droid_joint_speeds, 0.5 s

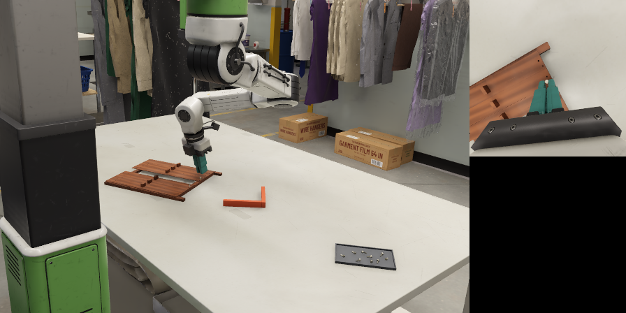R joints -11 71 -106 97 -126 82 108, 574 389 42, 26 3 -97, 13 -99 0, 6. Torso joints 446. Base. Camera -409 -952 644, 61 72 -32, 77 -64 3

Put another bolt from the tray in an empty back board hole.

[0.00, -0.01, 0.00, -0.03, 0.00, -0.02, -0.03, 1.00, 0.000, 0.000, 0.000, 0.000]
